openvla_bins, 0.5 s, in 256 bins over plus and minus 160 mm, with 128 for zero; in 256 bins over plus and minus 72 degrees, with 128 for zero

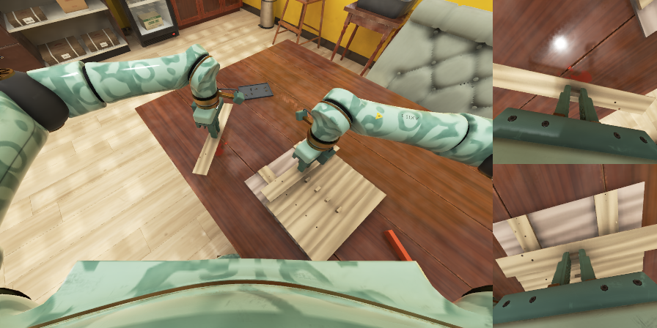R 179 5 504, 1 51 86, 80 -52 30, 17. L -104 -108 547, 0 50 87, -21 85 -48, 17. Base. Head 0 60. Camera 500, 0 -50 -87

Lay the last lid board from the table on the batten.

123 131 132 128 128 128 23 128 128 128 128 128 128 23 128 128 128 128 128
